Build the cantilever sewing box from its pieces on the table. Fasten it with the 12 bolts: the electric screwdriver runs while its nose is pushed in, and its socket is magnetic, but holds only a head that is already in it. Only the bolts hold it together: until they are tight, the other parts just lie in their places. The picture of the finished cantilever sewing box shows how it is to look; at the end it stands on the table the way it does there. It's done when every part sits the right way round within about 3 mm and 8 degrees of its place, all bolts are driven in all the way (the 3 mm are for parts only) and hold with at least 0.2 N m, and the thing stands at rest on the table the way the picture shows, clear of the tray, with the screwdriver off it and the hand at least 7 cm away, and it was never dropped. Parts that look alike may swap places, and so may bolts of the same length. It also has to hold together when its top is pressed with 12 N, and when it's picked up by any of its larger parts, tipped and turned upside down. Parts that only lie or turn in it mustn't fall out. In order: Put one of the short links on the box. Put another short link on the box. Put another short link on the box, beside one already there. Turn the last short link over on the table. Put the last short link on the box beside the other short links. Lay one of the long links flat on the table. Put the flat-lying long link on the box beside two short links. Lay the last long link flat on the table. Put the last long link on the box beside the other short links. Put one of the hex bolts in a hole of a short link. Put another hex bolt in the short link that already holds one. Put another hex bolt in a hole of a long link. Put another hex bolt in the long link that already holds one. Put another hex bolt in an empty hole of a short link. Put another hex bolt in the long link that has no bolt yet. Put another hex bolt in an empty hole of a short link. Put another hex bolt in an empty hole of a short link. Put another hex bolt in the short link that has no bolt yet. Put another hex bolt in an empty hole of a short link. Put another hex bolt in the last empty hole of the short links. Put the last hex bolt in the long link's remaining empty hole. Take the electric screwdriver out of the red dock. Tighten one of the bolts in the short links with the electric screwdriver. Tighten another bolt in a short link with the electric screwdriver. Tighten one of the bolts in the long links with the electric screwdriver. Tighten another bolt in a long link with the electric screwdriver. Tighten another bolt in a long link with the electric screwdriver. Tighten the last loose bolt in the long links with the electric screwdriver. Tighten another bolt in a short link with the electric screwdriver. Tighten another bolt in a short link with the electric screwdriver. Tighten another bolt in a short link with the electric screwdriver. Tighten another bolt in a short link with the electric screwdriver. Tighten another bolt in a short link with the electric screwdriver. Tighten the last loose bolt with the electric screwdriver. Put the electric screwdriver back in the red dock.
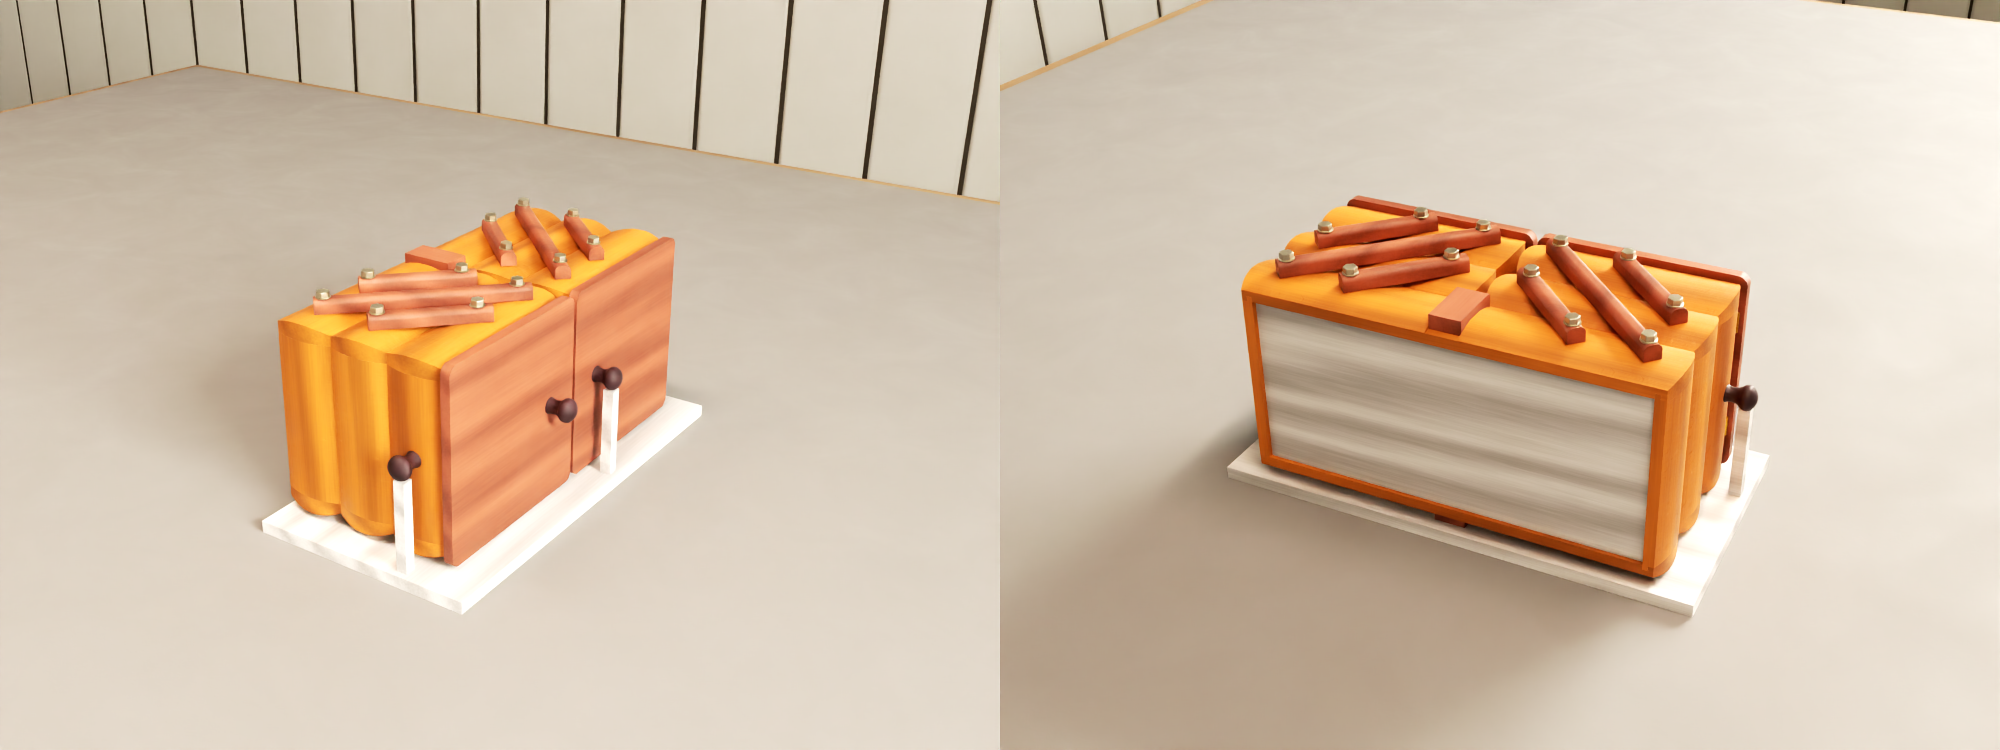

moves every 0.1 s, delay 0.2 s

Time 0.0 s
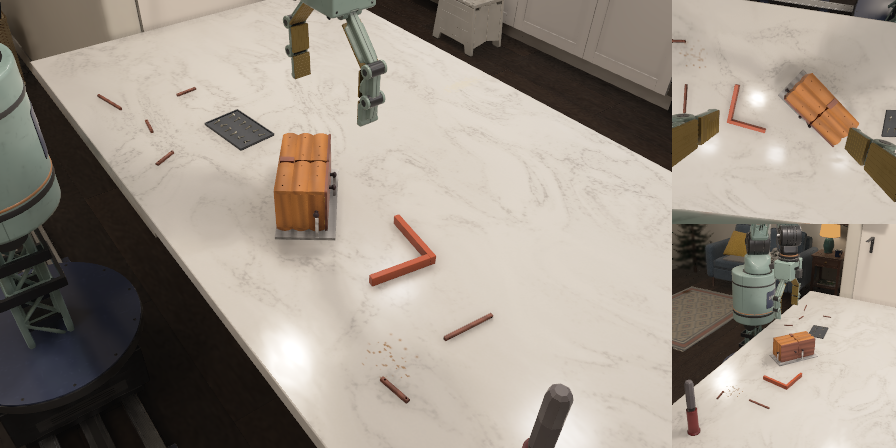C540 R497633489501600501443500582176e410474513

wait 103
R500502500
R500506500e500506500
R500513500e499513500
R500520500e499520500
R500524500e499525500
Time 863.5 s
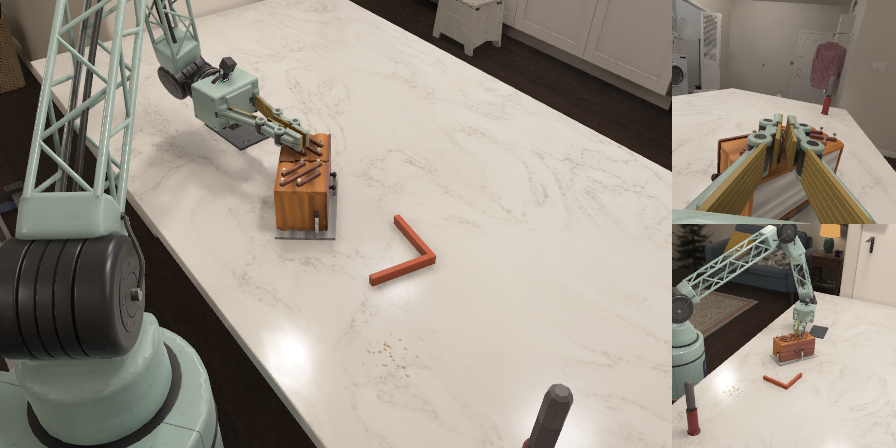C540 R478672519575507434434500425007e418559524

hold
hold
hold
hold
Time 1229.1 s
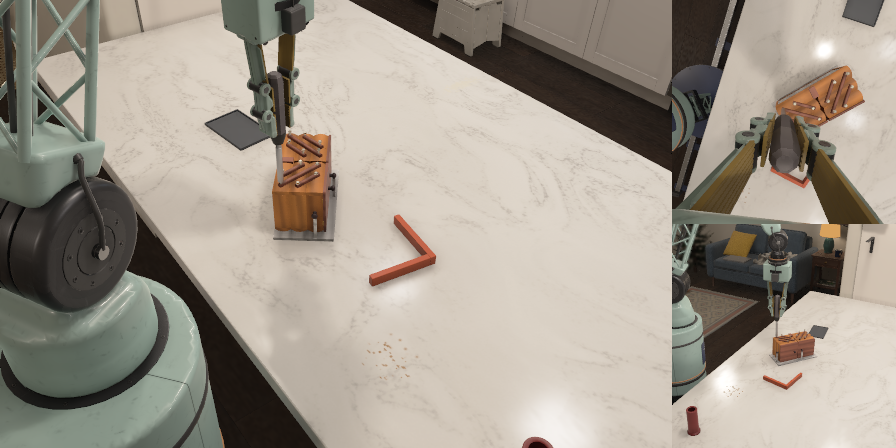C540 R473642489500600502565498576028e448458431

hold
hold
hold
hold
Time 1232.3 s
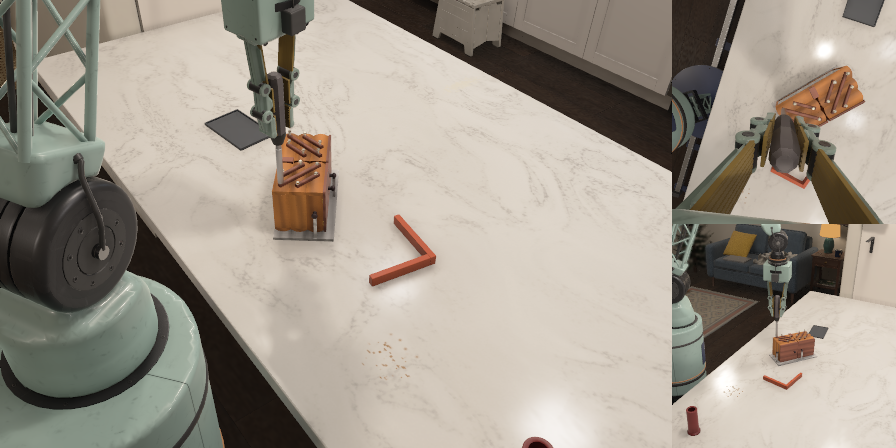C540 R473642489500600502565498576028e448458432

hold
hold
hold
hold
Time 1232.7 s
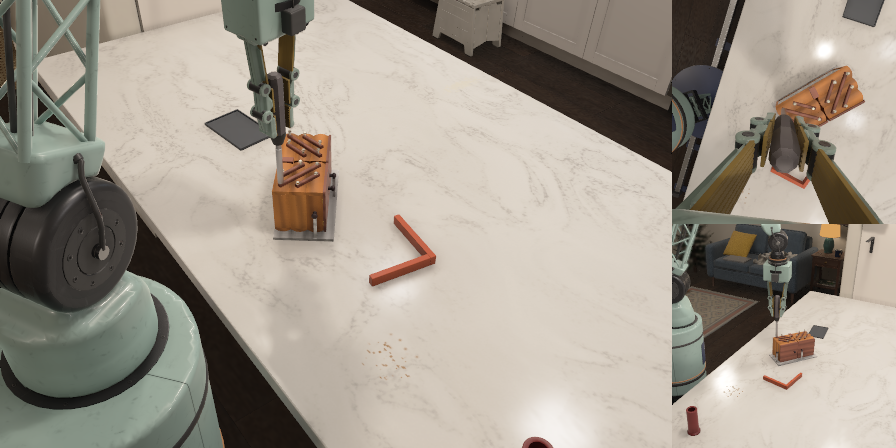C540 R473642489500600502565498576028e448458432

hold
hold
hold
hold
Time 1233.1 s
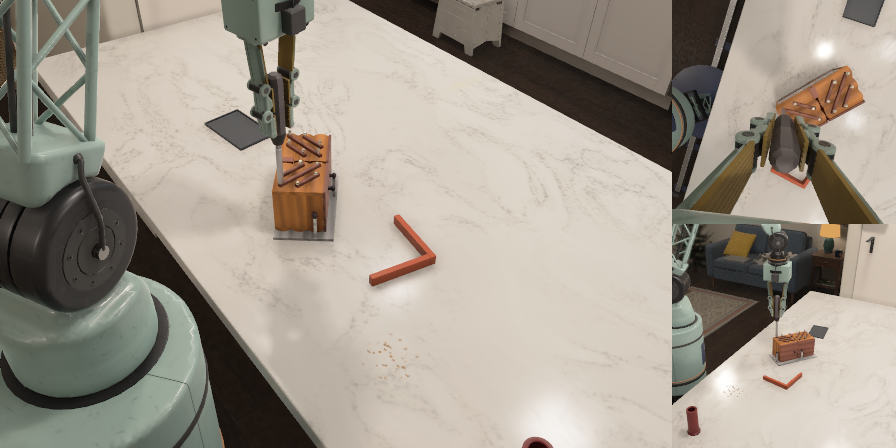C540 R473642489500600502565498576028e448458432

hold
hold
hold
hold
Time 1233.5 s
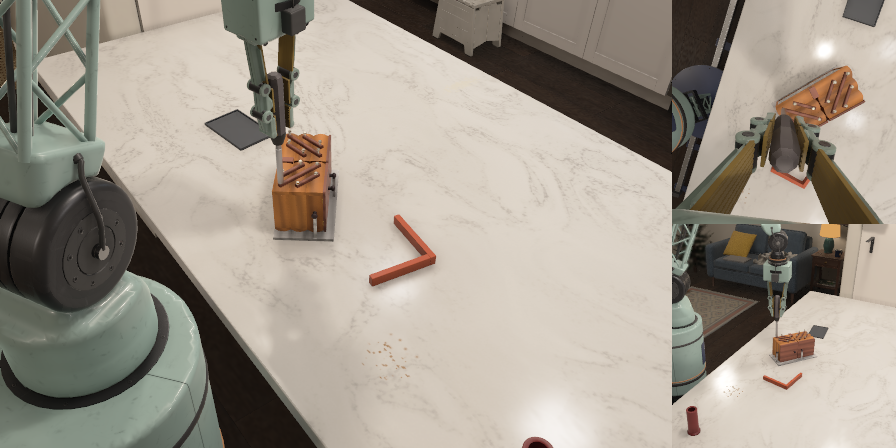C540 R473642489500600502565498576028e448458432

hold
hold
hold
hold
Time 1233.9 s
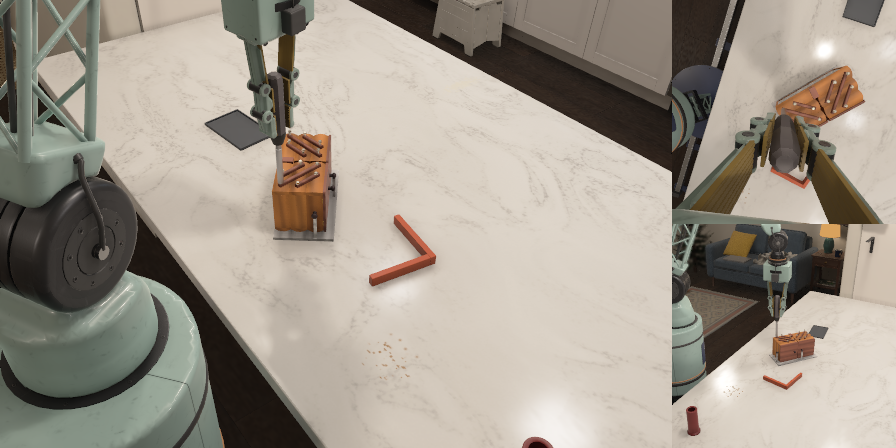C540 R473642489500600502565498576028e448458432

hold
hold
hold
hold
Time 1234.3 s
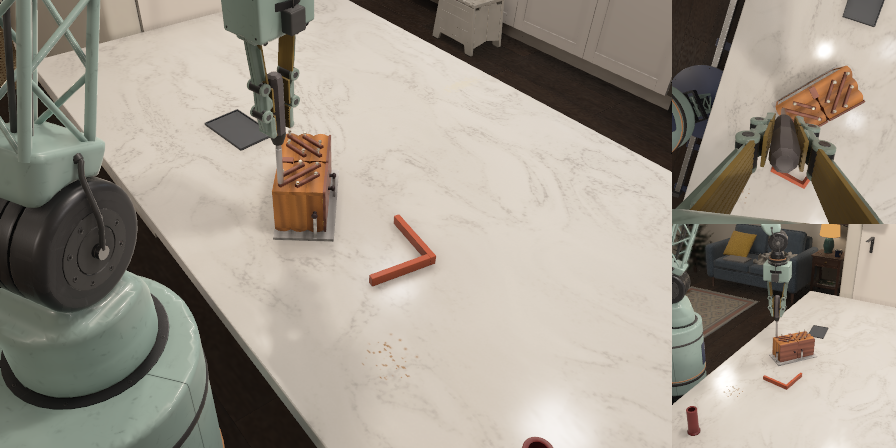C540 R473642489500600502565498576028e448458432

hold
hold
hold
hold
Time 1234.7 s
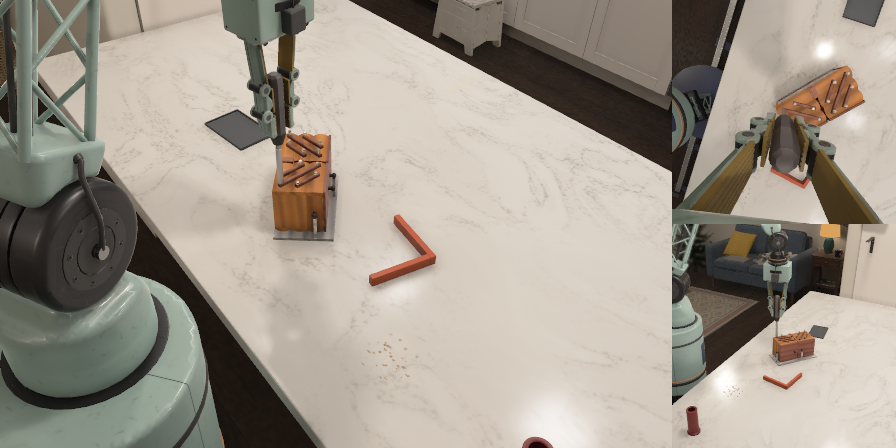C540 R473642489500600502565498576028e448458432

hold
hold
hold
hold
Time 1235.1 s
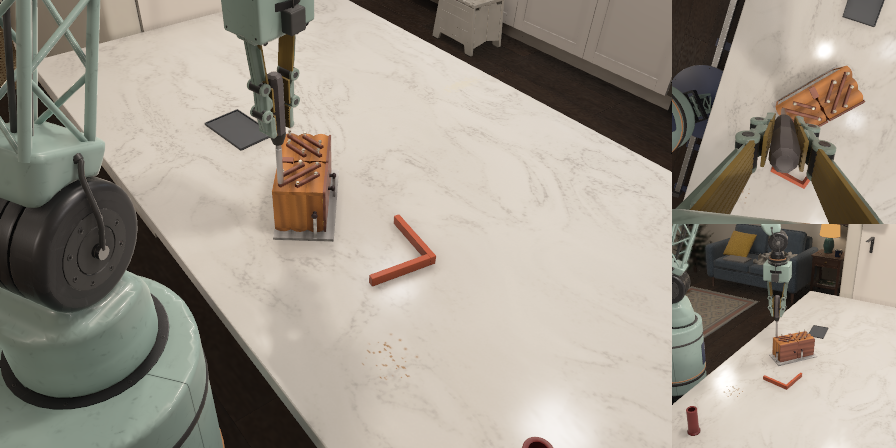C540 R473642489500600502565498576028e448458432

hold
hold
hold
hold
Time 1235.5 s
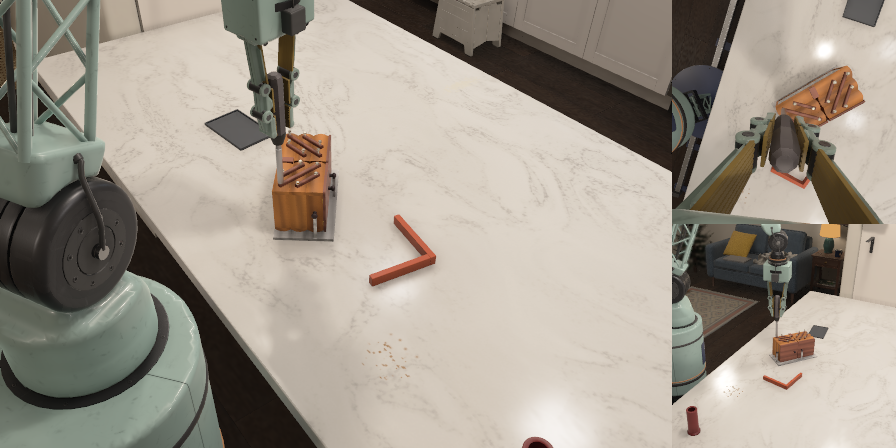C540 R473642489500600502565498576028e448458432

hold
hold
hold
hold
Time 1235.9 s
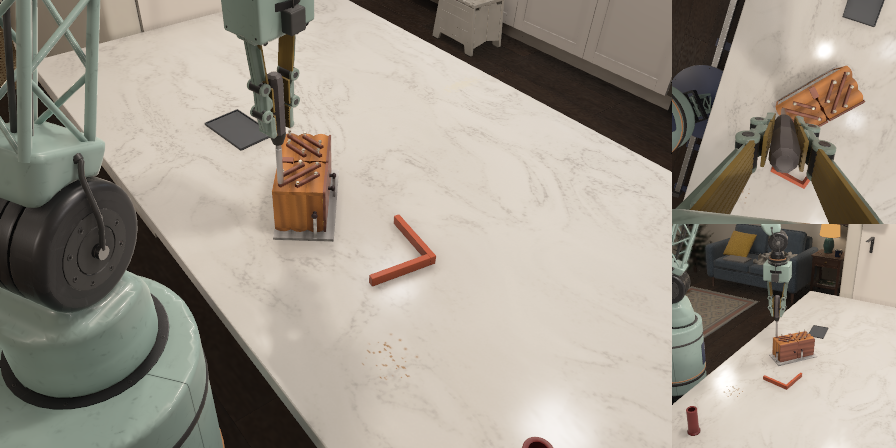C540 R473642489500600502565498576028e448458432

hold
hold
hold
hold
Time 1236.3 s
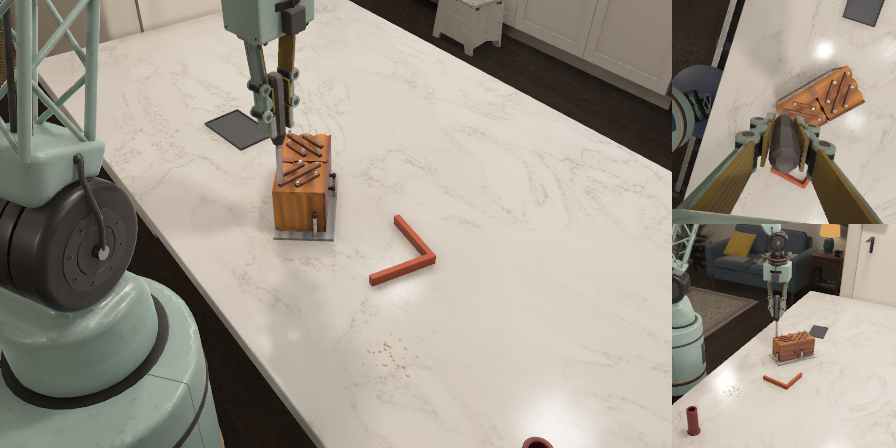C540 R473642489500600502565498576028e448458432

hold
hold
hold
hold
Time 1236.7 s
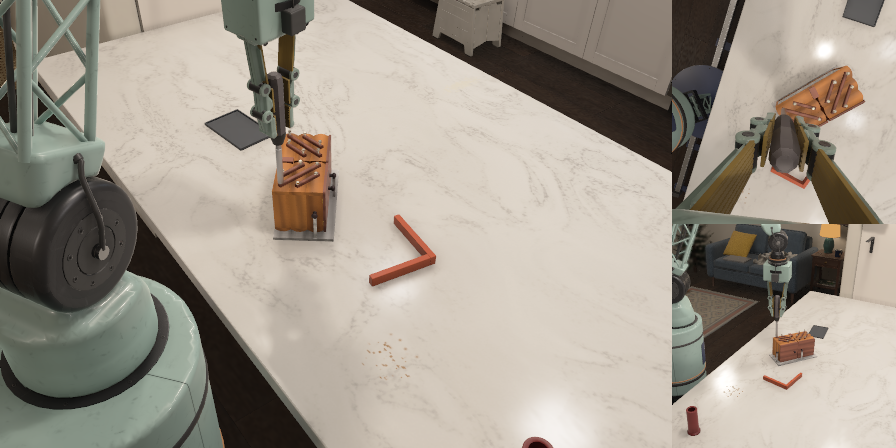C540 R473642489500600502565498576028e448458432

hold
hold
hold
hold
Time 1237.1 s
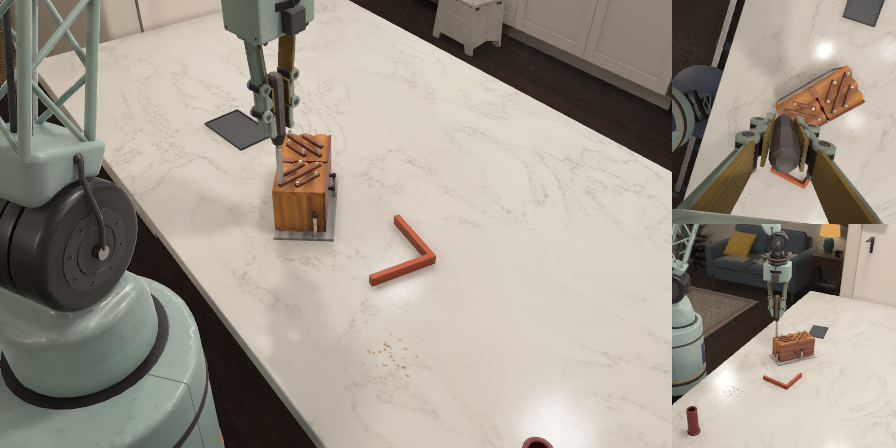C540 R473642489500600502565498576028e448458432

hold
hold
hold
hold
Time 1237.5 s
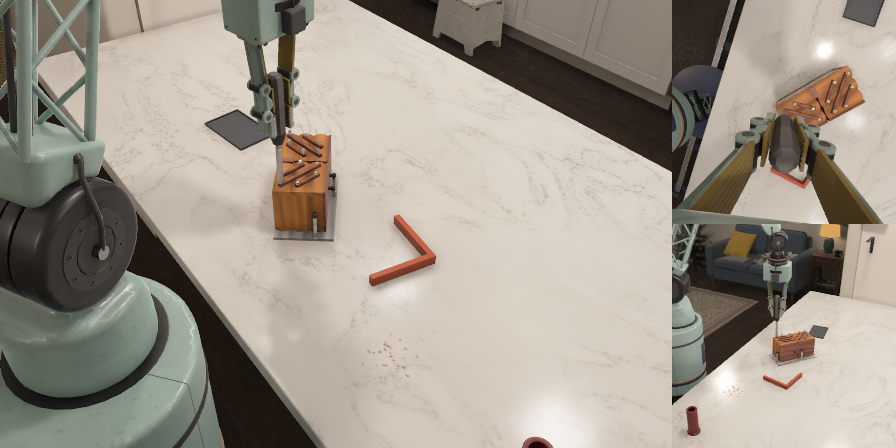C540 R473642489500600502565498576028e448458432

hold
hold
hold
hold
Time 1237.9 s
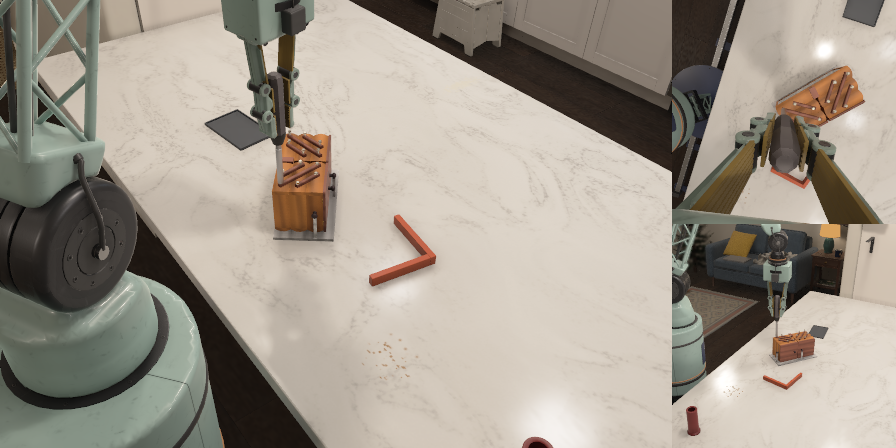C540 R473642489500600502565498576028e448458432

hold
hold
hold
hold
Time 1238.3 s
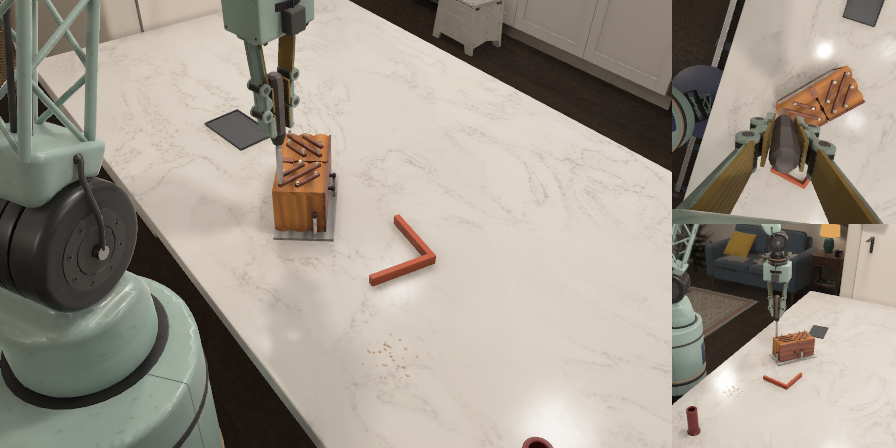C540 R473642489500600502565498576028e448458432

hold
hold
hold
hold
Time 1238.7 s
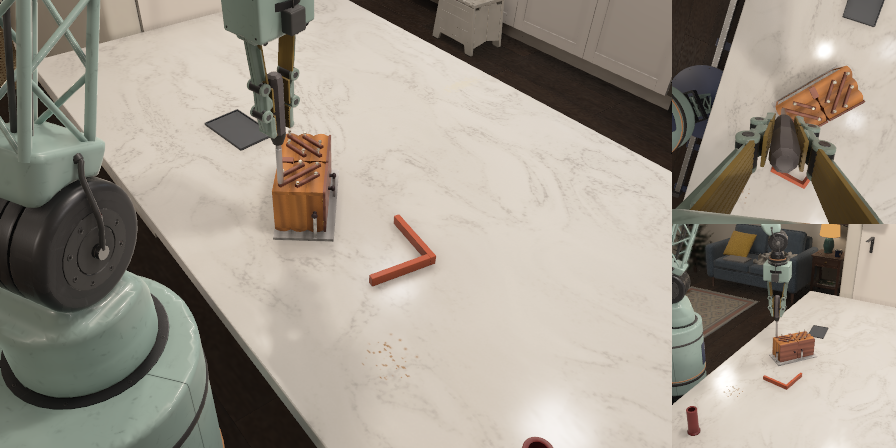C540 R473642489500600502565498576028e448458432

R500502500
hold
R500503500
hold
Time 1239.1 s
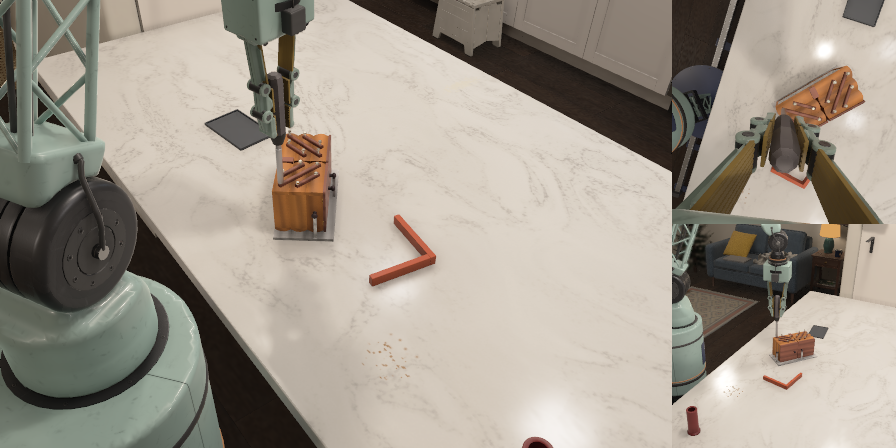C540 R473642489500600503565498576028e448458432

R500503500
hold
hold
hold
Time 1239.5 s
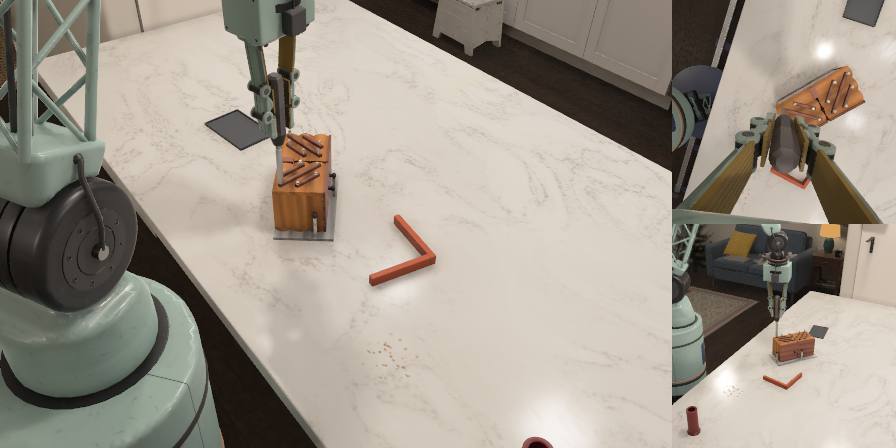C540 R474643489500600503565498576028e448458432

R500503500
R500504500
R500503500
hold
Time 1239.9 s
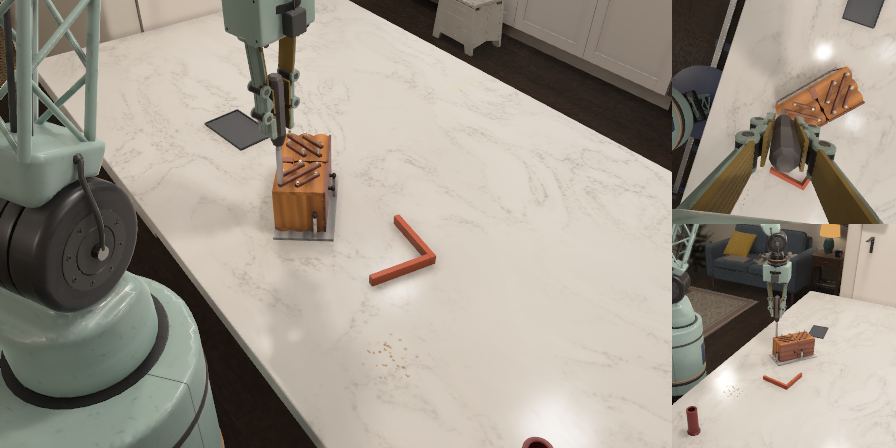C540 R474643489500600503564498576028e449459432

hold
R500503499
hold
hold
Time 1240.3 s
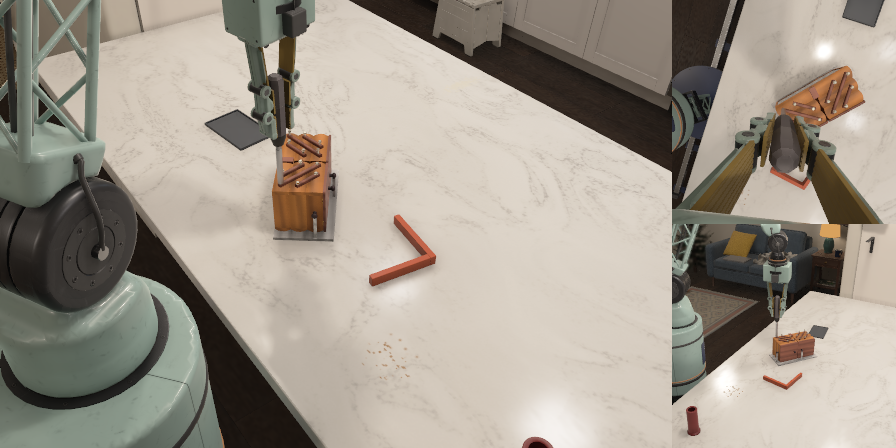C540 R474643489500600503565498576028e449459432

hold
hold
hold
hold
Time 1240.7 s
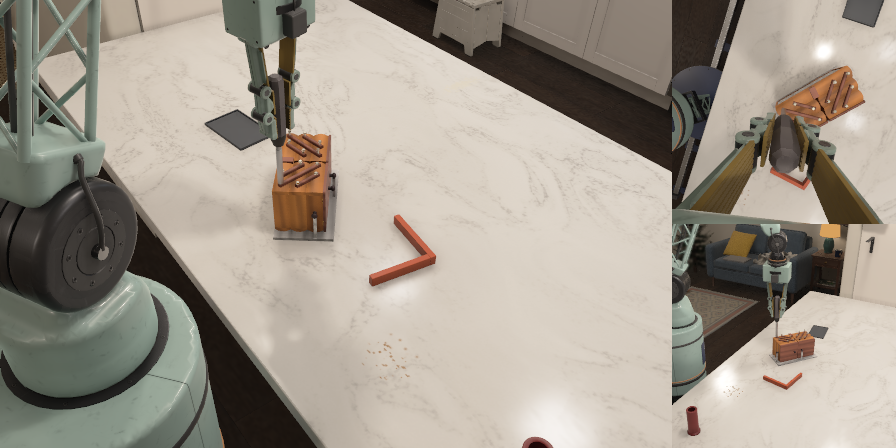C540 R474643489500600503565498576028e449458432

hold
hold
hold
hold
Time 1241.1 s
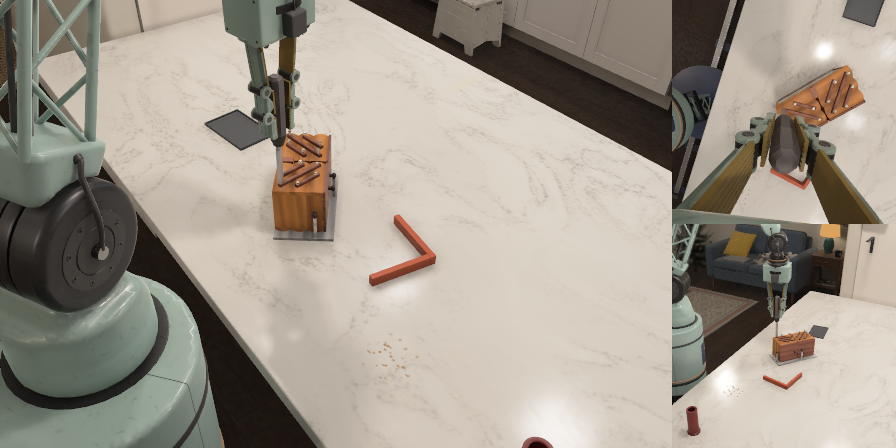C540 R474643489500600503565498576028e449459432

hold
hold
hold
hold
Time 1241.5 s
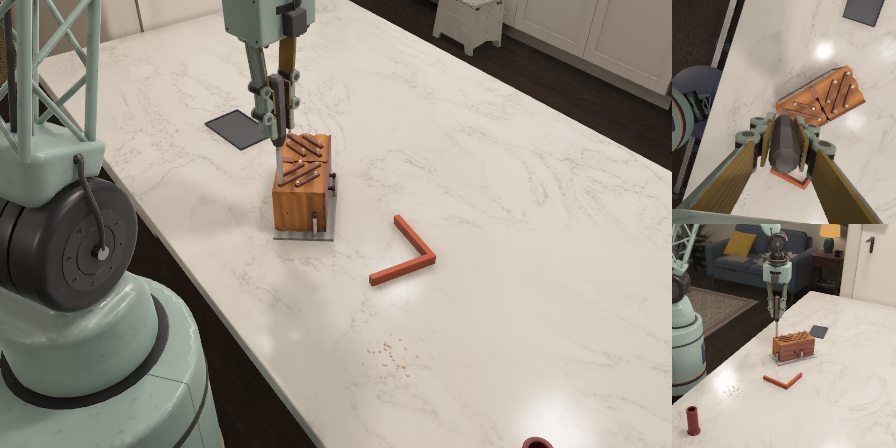C540 R474643489500600503565498576028e449459432

hold
hold
hold
hold
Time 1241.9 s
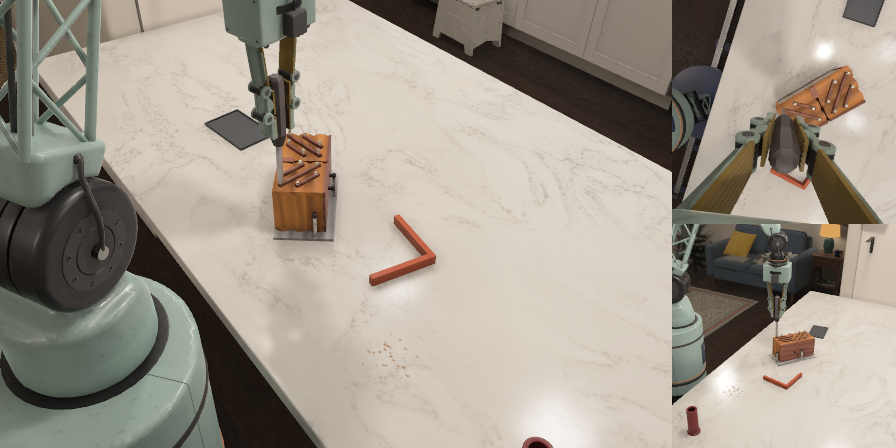C540 R474643489499600503565498576028e449459432

hold
hold
hold
hold
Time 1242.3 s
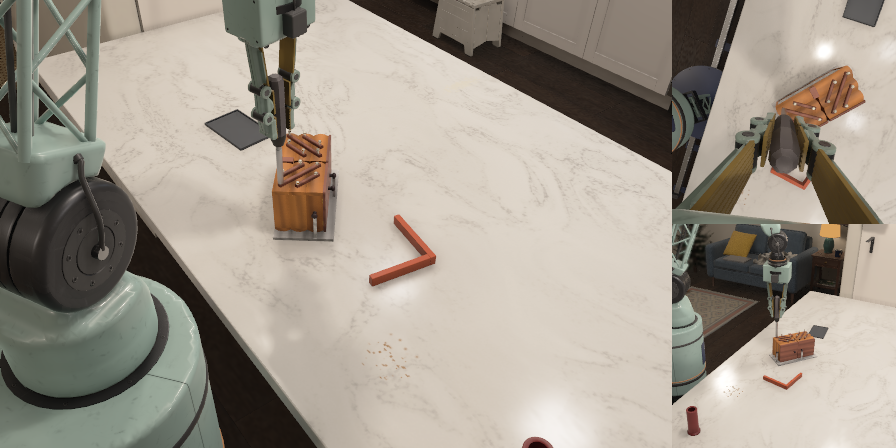C540 R474643489499600503565498576028e449459432

hold
hold
hold
hold
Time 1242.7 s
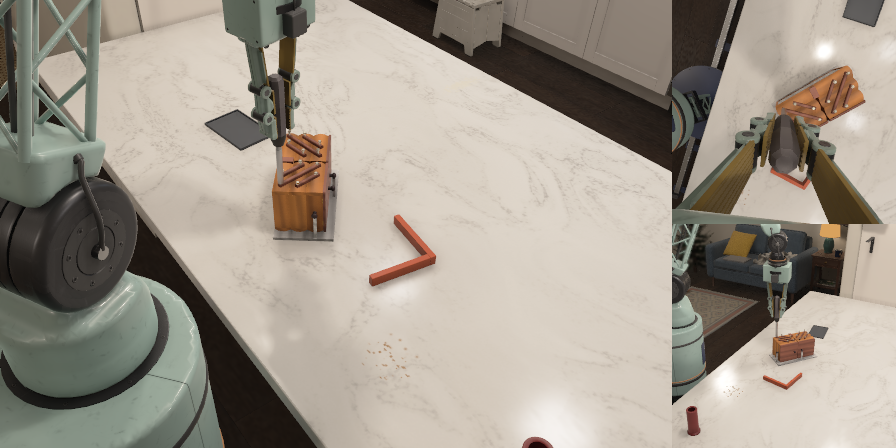C540 R474643489499600503565498576028e449459432

hold
hold
hold
hold
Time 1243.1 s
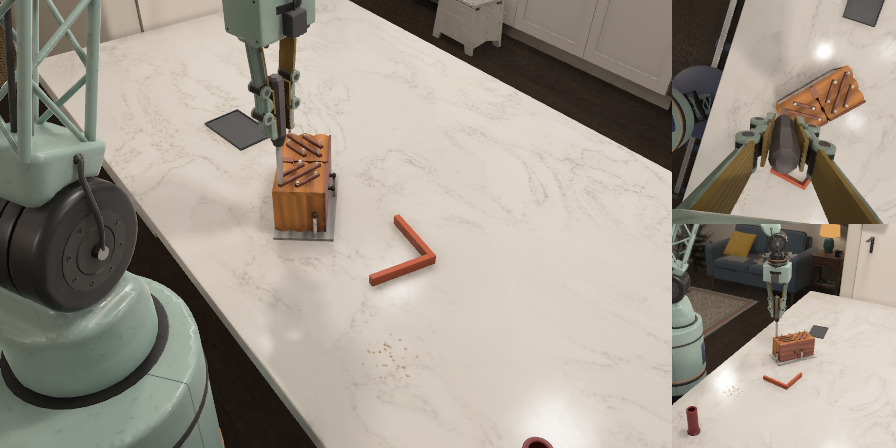C540 R474643489500600503565498576028e449459432

hold
hold
hold
hold
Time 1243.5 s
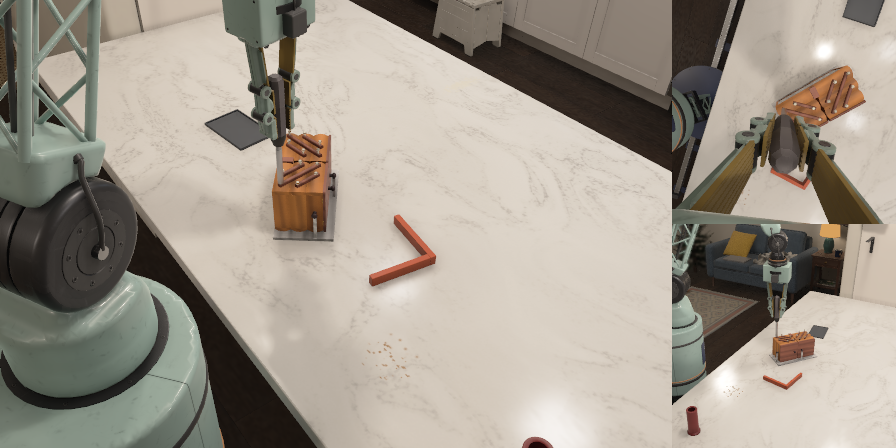C540 R474643489499600503565498576028e449459432

hold
hold
hold
hold
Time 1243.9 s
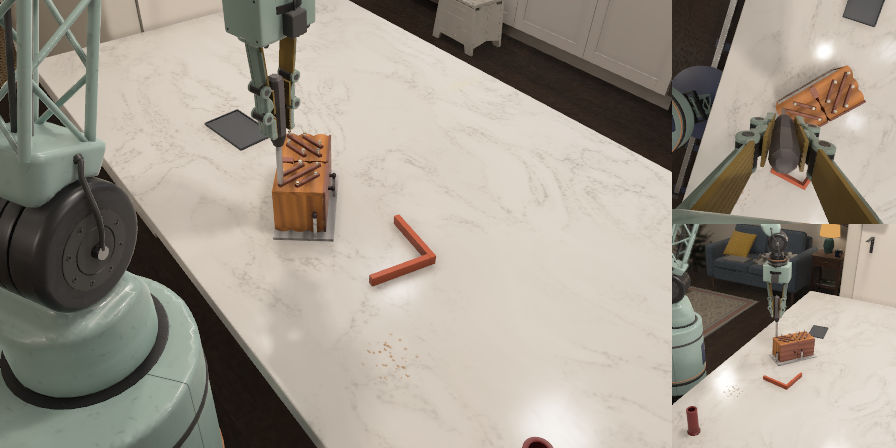C540 R474643489499600503565498576028e449459432

hold
hold
hold
hold
